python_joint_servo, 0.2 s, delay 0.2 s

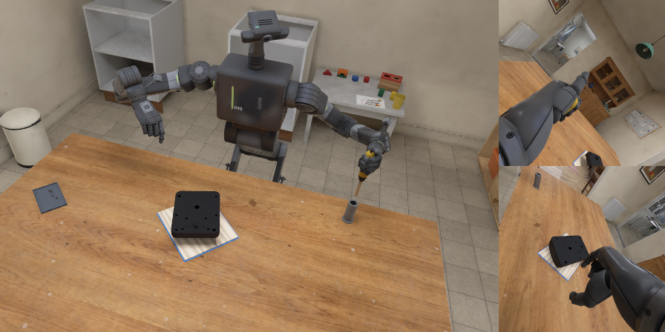R joints 55 66 -19 118 102 -91 -13, 377 -269 295, 0 0 -100, 50 86 0, 38, tips 15 10 124, 15 83 125, 6 43 74, -10 40 66, -21 39 60. L joints -39 31 68 122 133 -45 26, 288 447 331, 58 -81 9, -81 -58 -9, 0, tips 66 -95 80, 22 -48 83, 5 -44 80, -11 -41 78, -29 -50 78. Torso joints 264. Base. Camera 1379 324 1126, -75 -17 -65, -28 96 7
right.servo_j([0.955, 1.147, -0.340, 2.058, 1.779, -1.590, -0.230])
right.gripper.move(0.038)
right.move_thumb(0.015, 0.010, 0.124)
right.move_index(0.015, 0.083, 0.125)
right.move_middle(0.006, 0.043, 0.074)
right.move_ring(-0.010, 0.040, 0.066)
right.move_little(-0.021, 0.039, 0.060)
left.servo_j([-0.687, 0.539, 1.178, 2.137, 2.323, -0.783, 0.452])
left.gripper.move(0.000)
left.move_thumb(0.066, -0.095, 0.080)
left.move_index(0.022, -0.048, 0.083)
left.move_middle(0.005, -0.044, 0.080)
left.move_ring(-0.011, -0.041, 0.078)
left.move_little(-0.029, -0.050, 0.078)
torso.move(0.264)
base.move(0.000, 0.000, 0.000)

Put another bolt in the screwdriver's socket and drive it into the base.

right.servo_j([0.951, 1.150, -0.338, 2.055, 1.781, -1.588, -0.235])
right.gripper.move(0.039)
right.move_thumb(0.014, 0.010, 0.124)
right.move_middle(0.006, 0.044, 0.074)
left.servo_j([-0.693, 0.544, 1.182, 2.142, 2.319, -0.780, 0.456])
left.gripper.move(0.001)
left.move_thumb(0.065, -0.095, 0.080)
left.move_index(0.022, -0.048, 0.080)
left.move_middle(0.005, -0.043, 0.075)
left.move_ring(-0.011, -0.041, 0.074)
left.move_little(-0.030, -0.050, 0.077)
base.move(0.001, -0.005, 0.000)
